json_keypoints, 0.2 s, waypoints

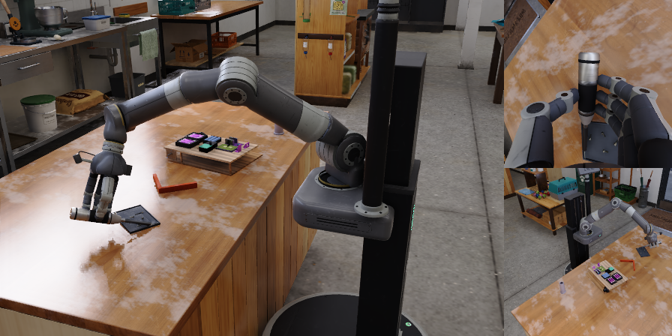R 671 360 72, 1 53 -85, 71 -60 -36, 26, tips 0 -26 175, 30 23 177, 0 24 177, -30 24 177. Base. Camera -206 1396 751, 34 -86 -39, -93 -36 -2
{"arm": {"points": [670.0, 296.9, 174.2, 655.1, 374.1, 80.7, 687.9, 346.4, 63.9], "thumb": [0.0, -25.8, 175.5], "index": [30.3, 23.5, 177.4], "middle": [0.0, 23.6, 177.3], "ring": [-30.3, 23.6, 176.9]}, "base": [0.0, 0.0, 0.000]}

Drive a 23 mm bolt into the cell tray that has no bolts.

{"arm": {"points": [654.5, 309.9, 182.2, 659.2, 371.4, 78.1, 681.2, 350.0, 71.2], "thumb": [0.0, -0.8, 165.0], "index": [30.3, 9.3, 173.3], "middle": [0.0, 10.8, 173.1], "ring": [-30.3, 10.1, 172.0]}, "base": [0.1, 0.0, 0.000]}
